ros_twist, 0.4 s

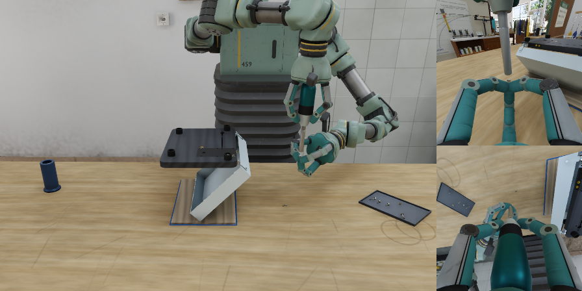R 544 90 246, -6 -2 -100, -64 -77 5, 22, tips 0 -19 146, 20 12 147, -13 8 146. L 546 80 125, 71 -71 -7, -60 -64 48, 0, tips 0 8 132, 6 -4 132, -7 -4 131. Base. Camera 1416 -90 515, -93 -4 -37, -4 100 -1

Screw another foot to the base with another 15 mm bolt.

right_twist: {linear: {x: 0.000, y: 0.000, z: 0.005}, angular: {x: 0.00, y: 0.00, z: 0.00}}
right_gripper: {position: 0.008}
right_thumb: {thumb_x: 0.000, thumb_y: 0.000, thumb_z: 0.000}
right_index: {index_x: 0.000, index_y: 0.000, index_z: 0.000}
right_middle: {middle_x: 0.000, middle_y: 0.000, middle_z: 0.000}
left_twist: {linear: {x: 0.000, y: 0.000, z: 0.000}, angular: {x: 0.00, y: 0.00, z: 0.00}}
left_gripper: {position: 0.000}
left_thumb: {thumb_x: 0.000, thumb_y: 0.000, thumb_z: 0.000}
left_index: {index_x: 0.000, index_y: 0.000, index_z: 0.000}
left_middle: {middle_x: 0.000, middle_y: 0.000, middle_z: 0.000}
cmd_vel: {linear: {x: 0.000, y: 0.000}, angular: {z: 0.000}}
